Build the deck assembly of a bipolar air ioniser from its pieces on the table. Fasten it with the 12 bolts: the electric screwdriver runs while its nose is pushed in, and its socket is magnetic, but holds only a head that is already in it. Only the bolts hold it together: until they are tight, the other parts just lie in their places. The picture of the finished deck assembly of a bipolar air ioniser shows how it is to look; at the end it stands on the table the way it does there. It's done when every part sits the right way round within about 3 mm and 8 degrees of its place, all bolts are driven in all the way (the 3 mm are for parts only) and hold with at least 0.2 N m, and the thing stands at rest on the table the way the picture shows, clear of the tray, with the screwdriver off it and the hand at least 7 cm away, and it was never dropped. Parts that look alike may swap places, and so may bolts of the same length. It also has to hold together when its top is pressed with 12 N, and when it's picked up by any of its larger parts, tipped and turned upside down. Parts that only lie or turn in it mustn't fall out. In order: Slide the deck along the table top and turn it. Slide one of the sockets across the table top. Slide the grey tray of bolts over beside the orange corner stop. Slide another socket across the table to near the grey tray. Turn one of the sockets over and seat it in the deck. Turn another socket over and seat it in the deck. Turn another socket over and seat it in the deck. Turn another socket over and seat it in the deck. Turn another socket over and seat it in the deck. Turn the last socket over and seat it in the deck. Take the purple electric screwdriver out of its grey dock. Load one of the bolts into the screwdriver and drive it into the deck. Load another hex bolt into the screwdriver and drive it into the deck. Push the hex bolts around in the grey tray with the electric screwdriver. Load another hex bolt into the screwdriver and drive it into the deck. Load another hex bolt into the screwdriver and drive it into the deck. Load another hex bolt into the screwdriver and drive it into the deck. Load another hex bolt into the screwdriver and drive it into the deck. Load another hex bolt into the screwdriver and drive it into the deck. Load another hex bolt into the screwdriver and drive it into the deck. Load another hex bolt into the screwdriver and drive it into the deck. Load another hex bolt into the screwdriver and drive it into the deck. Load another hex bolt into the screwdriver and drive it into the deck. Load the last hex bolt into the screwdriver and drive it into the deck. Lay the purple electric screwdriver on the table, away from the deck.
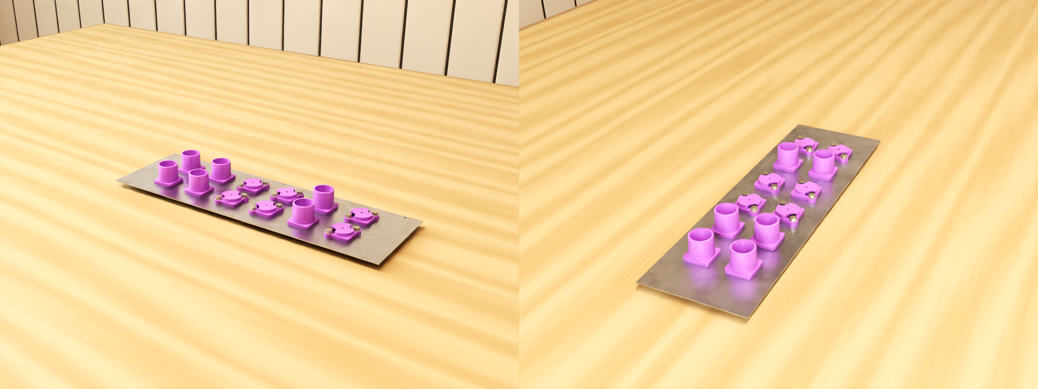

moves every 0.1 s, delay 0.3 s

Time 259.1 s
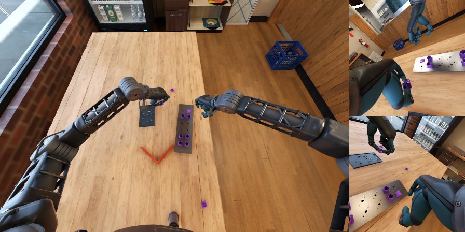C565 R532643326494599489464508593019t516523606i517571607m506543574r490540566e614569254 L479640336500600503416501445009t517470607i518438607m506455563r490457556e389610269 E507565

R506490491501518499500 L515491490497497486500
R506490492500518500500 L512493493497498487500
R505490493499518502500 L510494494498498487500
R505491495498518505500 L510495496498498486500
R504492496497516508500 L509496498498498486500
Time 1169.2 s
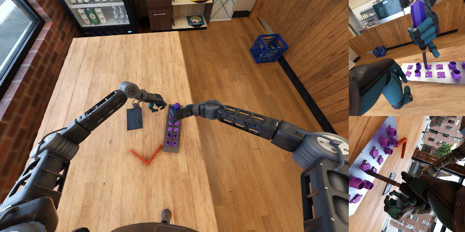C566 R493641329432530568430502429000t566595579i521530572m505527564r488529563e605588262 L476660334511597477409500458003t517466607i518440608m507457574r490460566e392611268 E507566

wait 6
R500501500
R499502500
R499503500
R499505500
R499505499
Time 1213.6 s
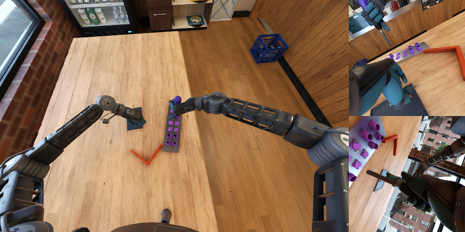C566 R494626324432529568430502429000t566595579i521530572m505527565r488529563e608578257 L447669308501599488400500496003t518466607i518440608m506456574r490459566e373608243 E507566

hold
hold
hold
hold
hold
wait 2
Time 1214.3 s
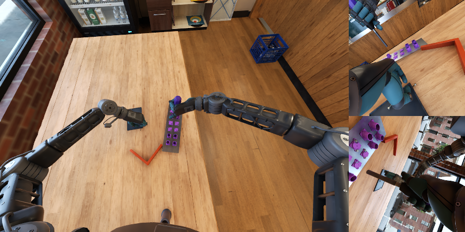C566 R494626324432529568430502429000t566595579i521530572m505527565r488529563e608578257 L447670308501600491400500497003t518466607i518440608m506456574r490459566e373608242 E507566

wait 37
L501501498500497500500
L502503496500495500500
L501503495500494500500
L500503495500494500500
L500503496500494500500
L501503495500494500500
L501503495500494500500
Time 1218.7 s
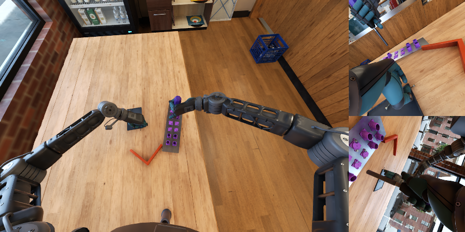C566 R494626324432529568430502429000t566595579i521530572m505527565r488529563e608578257 L448671306501600491401500490003t518466607i518440608m506456574r490459566e371608239 E507566

L500503495500494500500
L500504496500494500500
L500504497500496500500
L501505498500498500500
L500505500
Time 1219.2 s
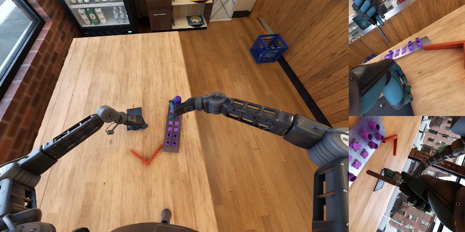C566 R494626324432529568430502429000t566595579i521530572m505527565r488529563e608578257 L448673304502600492402500478003t518466607i518440608m506456574r490459566e369606236 E507566

L500504501
L500502501
L500502501
hold
L500501500
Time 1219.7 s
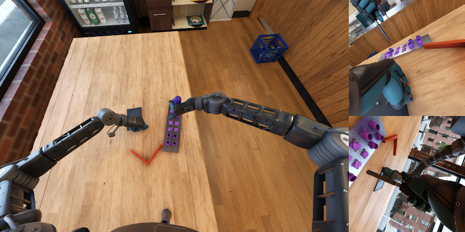C566 R494626324432529568430502429000t566595579i521530572m505527565r488529563e608578257 L448676303502600492403500475003t518466607i518440608m506456574r490459566e369607236 E507566

L500500500
hold
Lt499500499
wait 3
Lt500500501
hold
Lt500496500i500504500
Li500505500
Lt500496500
Li500505500
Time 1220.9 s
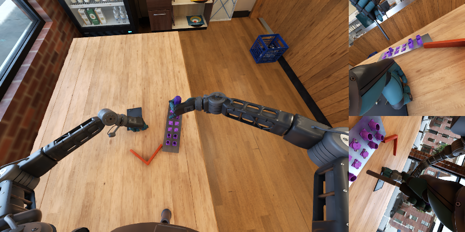C566 R494626324432529568430502429000t566595579i521530572m505527565r488529563e608578257 L448676303502600492403500475001t517465606i518441608m506456574r490459566e369607236 E507566

Lt500502500i500501499
Lt501500498i501503498m500500499r500500498
Lt501499498m500500497r500500497
Lt501497498i501504498r500500497
Lt500497499i500503499m500500497r500500497
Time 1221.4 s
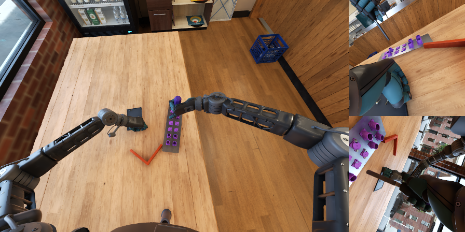C566 R494626324432529568430502429000t566595579i521530572m505527565r488529563e608578257 L448676303502600492403500475000t517463606i519445607m506456573r490459565e369607236 E507566

Lm500500497r500500497
Li500503499m500500497r500500497
Lm500500497r500499497
Lm500500497
L501499498i501503498m500500497r500499498
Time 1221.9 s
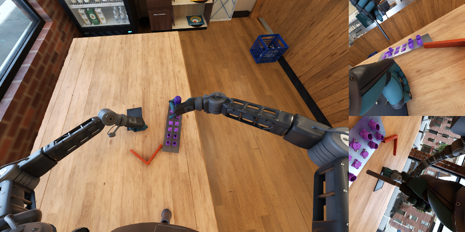C566 R494626324432529568430502429000t566595579i521530572m505527565r488529563e608578257 L448676303502600492403500475000t518463606i519446607m506456568r490459560e369607236 E507566

L502498494m500499498
L502498490r500499499
L502498488
L502500489
L501501492i500503499
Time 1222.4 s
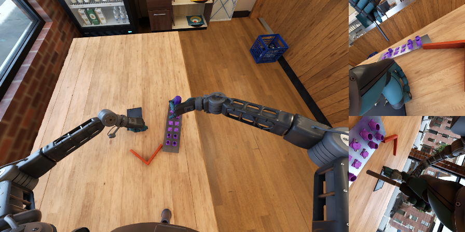C566 R494626324432529568430502429000t566595579i521530572m505527565r488529563e608578257 L449675301502600492403500475000t517463606i519446607m506455564r490458557e368606235 E507566

L500502496t500499500i500501500
L500501499t500501500i500499500
Lt500504501i500497500
Lt500504501i500496500
Lt500501500i499495500m500501503r500501503
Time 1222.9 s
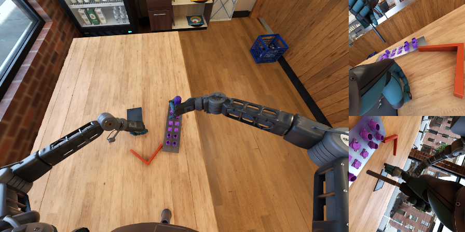C566 R494626324432529568430502429000t566595579i521530572m505527565r488529563e608578257 L449676297502600492403500475000t517463606i519446608m506455564r490457557e367605233 E507566

Lm500501505r500501505
Lt500500499m500500506r500502506
Lt500501500m500500502r500501505
Lm500500502r500501504
Lm500500502
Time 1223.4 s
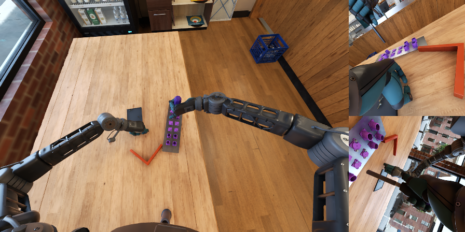C566 R494626324432529568430502429000t566595579i521530572m505527565r488529563e608578257 L449676297502600492403500475003t517466606i518440608m506456569r490459562e367605233 E507566

hold
Lm500500502
Lm500500502
L500499500m500500502
L500494503500502500500
L499488506500504500500m500500501
L499488512500508500500
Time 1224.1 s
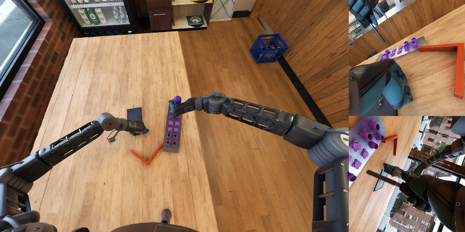C566 R494626324432529568430502429000t566595579i521530572m505527565r488529563e608578257 L449675297502600492403500475004t517467606i518440608m506456573r490460566e367605233 E507566

L499491515500511500500
L500496511499508500500
L501499504
hold
hold
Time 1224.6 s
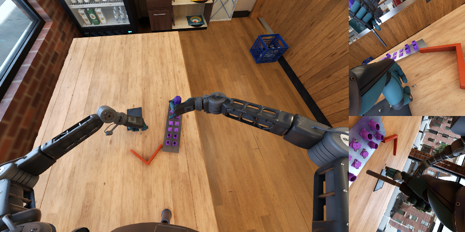C566 R494625325432529568430502429000t566595579i521530572m505527565r488529563e608578257 L449671303501600491401500489003t517467606i518440608m506457574r490460566e370607238 E507566

hold
hold
hold
hold
hold
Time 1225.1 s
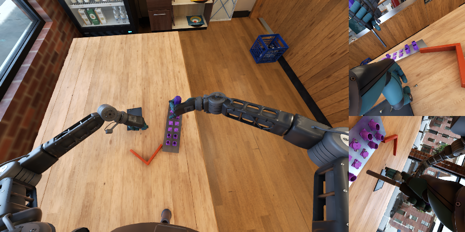C566 R494626324432529568430502429000t566595579i521530572m505527565r488529563e608578257 L449671303501600491401500489003t517467606i518440608m506457574r490460566e370607238 E507566

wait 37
L500501499500502500500
L500502497500504500500
L500502496500505500500
L500502496501506500500
L501502496501506500500
L501503496500505500500
L500503496500505500500
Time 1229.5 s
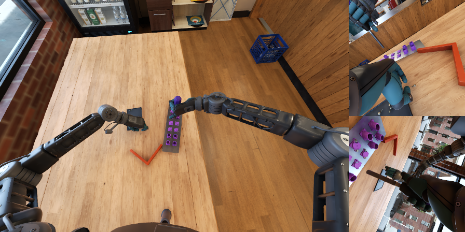C566 R494626324432529568430502429000t566595579i521530572m505527565r488529563e608578257 L449672301500600491400500496003t517467606i518440608m506457574r490460566e370607238 E507566

L500502496500506500500
L501503496500505500500
L501504497500504500500
L501505498
L501505499
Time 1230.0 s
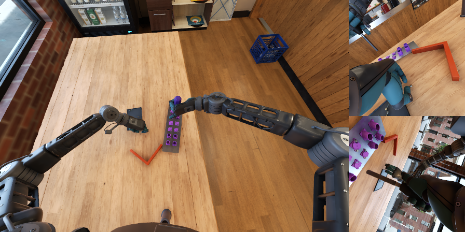C566 R494626324432529568430502429000t566595579i521530572m505527565r488529563e608578257 L449673299500600492400500505003t517467606i518440608m506457574r490460566e371608239 E507566

L500504500
L500502501
L500502501
hold
L500502500
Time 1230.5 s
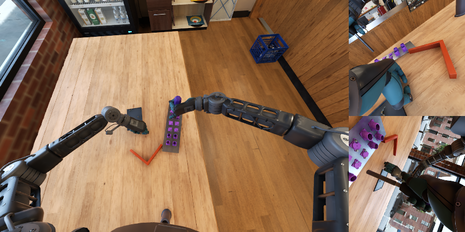C566 R494626324432529568430502429000t566595579i521530572m505527565r488529563e608578257 L449675298499600492400500508003t517467606i518440608m506457574r490460566e372609239 E507566

hold
L500502500
L500500500
hold
hold
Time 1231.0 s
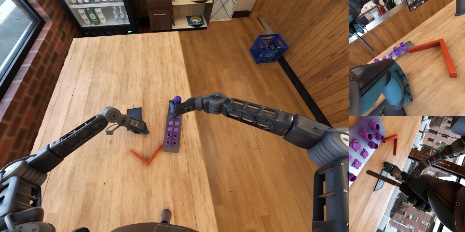C566 R494626324432529568430502429000t566595579i521530572m505527565r488529563e608578257 L450676298500600492400500508003t517467606i518440608m506457574r490460566e372610239 E507566

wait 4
Li499500501
L500502501t500497500i500503501
Lt500495500i500505500
L499502500
Li500505500
Li500504500
Lt500499500i500500501
Lt500501499i500501499
Lt501499498i501502498m500500497r500500498
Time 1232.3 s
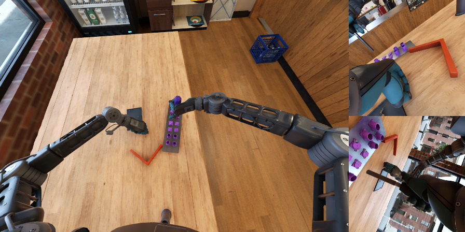C566 R496628330432529567430502429000t566595579i521530572m505527565r488529563e610580263 L452678304500600492400500508000t517462606i519446608m506457574r490460566e374612245 E507566

Lr500500497
Lt500498499i500503499m500500497r500500497
Li500502500m500500497r500500497
Lt500498500i500502500m500500497r500500497
Lm500500497
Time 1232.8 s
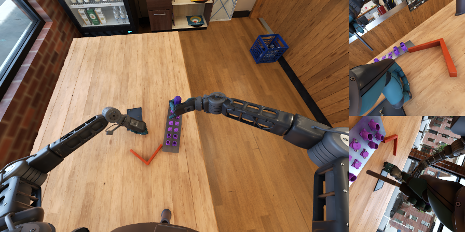C566 R494626324432529568430502429000t566595579i521530572m505527565r488529563e608578257 L450676298500600492400500508000t518461605i519448606m506456571r490460563e372610239 E507566

Li500502500r500499498
hold
Lr500499499
Li500502499
Lt500497499
hold
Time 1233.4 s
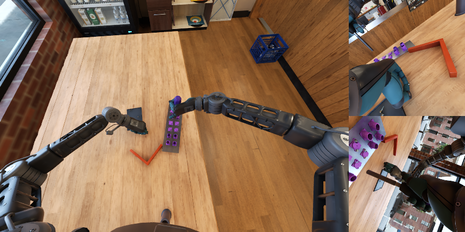C566 R494626324432529568430502429000t566595579i521530572m505527565r488529563e608578257 L450676298500600492400500508000t518461605i519448607m506456567r490459559e372610239 E507566

hold
L500497501499500500500
L500486502498499499500
L499478505495496498500i501503499
L496481508489492497500t501497499i501504498m500499499
L494489510485488495500i501505498m500499498r500499498
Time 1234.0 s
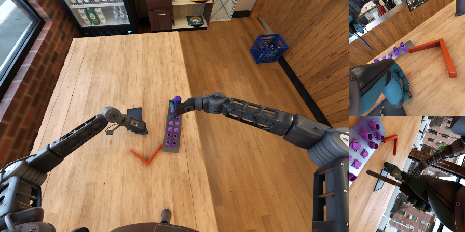C566 R494626324432529568430502429000t566595579i521530572m505527565r488529563e608578257 L450675298500600490400501508000t517461605i519448607m506456567r490458559e372609239 E507566

L494493511483487494500t501496498m500500497
L493494510482487495500m500500497r500499498
L493495510482486495500
R497497499500500501500 L493496510482486494500m500499499
R486489496502499506500 L492496510483487494500r500500499
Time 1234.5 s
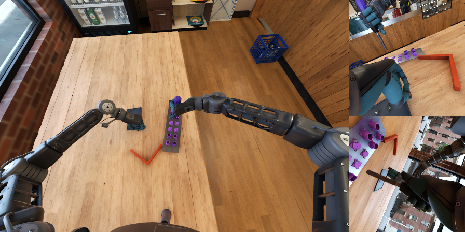C566 R494626324432529568430502429000t566595579i521530572m505527565r488529563e608578257 L447667302511594468401508488000t518461606i520449607m506456565r490458557e374610242 E507566

R473483494504498510500 L492495510483487495500
R463482493505498513500 L492495510482486495500
R458485493506499514500 L492496510482486495500
R456491491506499514500 L492497509483487495500
R454496490505498513500 L492497508483487494500
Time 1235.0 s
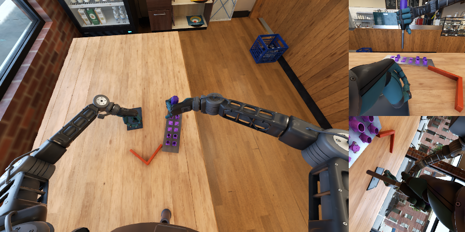C566 R485620323428519567431497428000t566595579i521530572m505527565r488529563e604586258 L444664306532577444409509460000t518461606i520449607m506455563r490457556e377612244 E507566

R451501490505498513500 L492497508483486494500
R451503491505499512500 L492498508482486495500
R456504493504500509500 L492497508482487495500
R465504496503499507500 L493496508483487494500
R475506500 L494496508483486494500i501505497e497499496
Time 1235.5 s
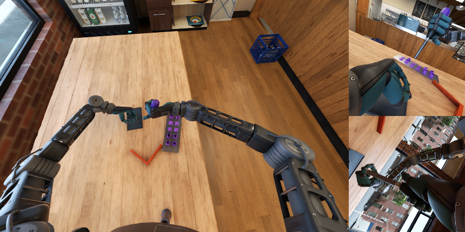C566 R457617318425491566436487425000t566595579i521530572m505527565r488529563e585608258 L440661311557549434424499435000t518461606i520449607m506455563r490457556e379614244 E507566

R484508502 L494497506485488495500
R492504501 L496499504491493498500
R498501500
hold
L501499500
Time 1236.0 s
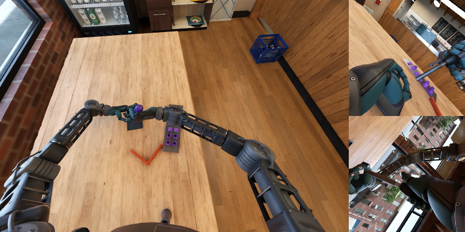C566 R445619317425484564437485424000t566595579i521530572m505527564r488529563e571615258 L438659314574525437439486422000t518461606i520449607m506455563r490457556e378615243 E507566

hold
hold
hold
hold
Lt501496498
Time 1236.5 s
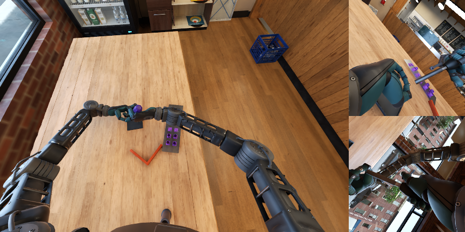C566 R445619317425484564437485424000t566595579i521530572m505527564r488529563e572615258 L438658314574525437439485422000t518461606i520449607m506455563r490457556e378615242 E507566

hold
hold
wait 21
Lt501496499
hold
Li500505496
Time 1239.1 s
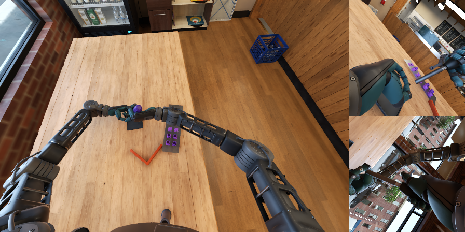C566 R445619317425484564437485424000t566595579i521530572m505527564r488529563e572614258 L438658314574525437439485422000t518461606i520449607m506455563r490457556e378615242 E507566

hold
hold
hold
hold
hold
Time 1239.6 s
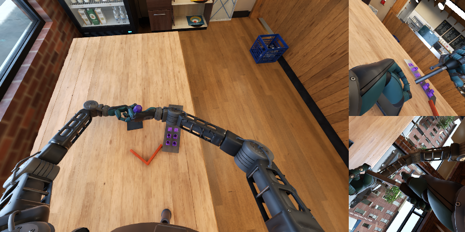C566 R445619317425484564437485424000t566595579i521530572m505527564r488529563e572614258 L438658314574525437439485422000t518461606i519449607m506455563r490457556e378615242 E507566

R499501501 L500500500501501502500
R498504502 L499500500502501506500
R497505502 L499499501502502509500
R497504501 L499499501502502509500
R498502501 L499498501502501507500
hold
L500500500
hold
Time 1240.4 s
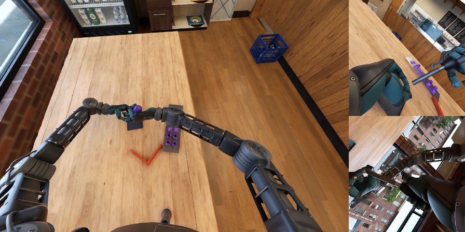C566 R444622318425484564437485424000t566595579i521530572m505527564r488529563e570615258 L437659315568537437439480423000t518461606i519449607m506455563r490457556e375611243 E507566

hold
hold
hold
hold
hold
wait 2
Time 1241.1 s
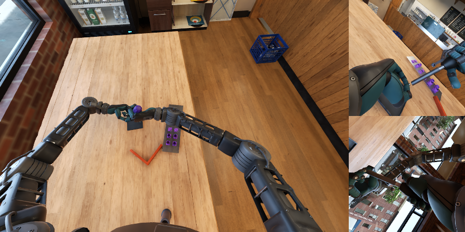C566 R444622318425484564437485424000t566595579i521530572m505527564r488529563e570615258 L437659315568537437440479423000t518461606i519449607m506455563r490457556e375611243 E507566

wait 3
R499501501 L500500500499501500500
hold
R499501501
hold
R499501500
R499500501
hold
Lt500497499
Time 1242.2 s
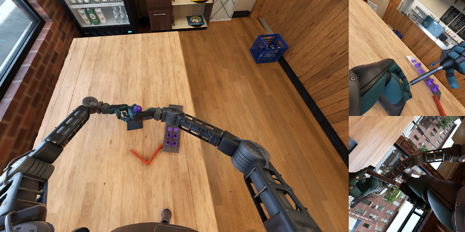C566 R444622318425484564437485424000t566595579i521530572m505527564r488529563e569615258 L437659314567536436439479424000t518461606i519449607m506455563r490457556e375611243 E507566

hold
L500499500501499500500
R500500500 L500499500502497500500
L499500500502496499500
L499500499502495499500
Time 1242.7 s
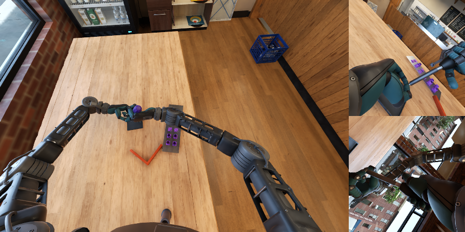C566 R443623318425484564437485424000t566595579i521530572m505527564r488529563e569615258 L438659314568537436439479424000t518461606i519449607m506455563r490457556e375611243 E507566

R500500501
L500500500500501500500
L500500501498504500500
R499499501 L501500501497505501500
R499499500 L501500501497505501500
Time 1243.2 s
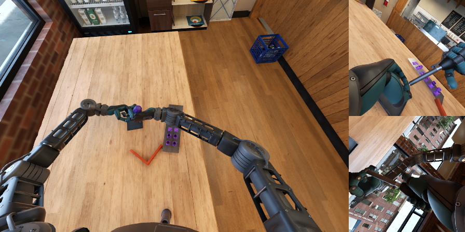C566 R443623318425484564437485424000t566595579i521530572m505527564r488529563e569615258 L437658314571538441443482420000t518461606i519449607m506455563r490457556e374611240 E507566

L501500500498505501500
R501500500 L500500500498505501500t500498499i501504496
L500500501497505501500i501504497m500501501r500500501
R500500501 L500500501498504501500m500501502r500501502
L500500500
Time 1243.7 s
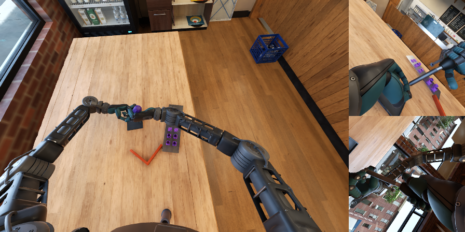C566 R443623318425484565437485424000t566595579i521530572m505527564r488529563e569615258 L437658314565536433436477427000t518461606i519449607m506455563r490457556e377611245 E507566

R499499500 Lm500500502r500500502
Lr500500501
R500498500 Lr500500501
R501497501
R502496500
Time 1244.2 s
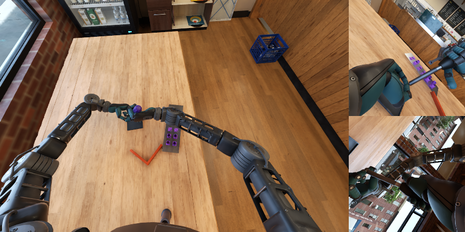C566 R443623318425484564437485424000t566595579i521530572m505527564r488529563e569615258 L437658314562535430434475429000t518461606i519448607m506456565r490458558e378611247 E507566

R502495499
R503494499
R503494500e506496503
R503495500
hold
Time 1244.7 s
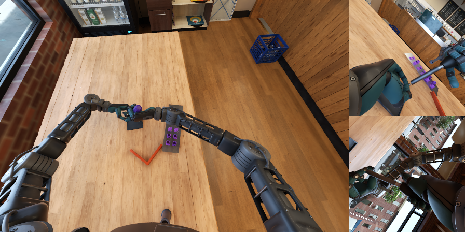C566 R444621318425484564437485424000t566595579i521530572m505527564r488529563e570615258 L437658314562535430434475429000t518461606i519449607m506456566r490458559e378611247 E507566

L500500500
hold
hold
hold
hold
hold
